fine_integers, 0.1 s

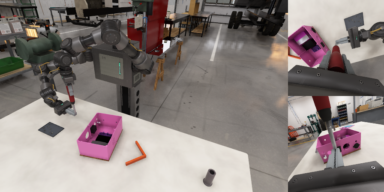R 499 -56 151, 0 99 -16, 100 0 0, 2. L 500 -44 322, 0 0 -100, -50 -86 0, 35. Base. Camera 1080 709 838, -78 -35 -53, -43 90 4
49944,-5596,15061,-13277,-13281,-11271,177,49982,-4383,32230,30285,-8204,-32,3465,0,0,0

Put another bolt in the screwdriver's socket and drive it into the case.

49959,-5612,15043,-13263,-13291,-11269,1677,49990,-4350,32312,30328,-8215,67,2214,0,-1,-4
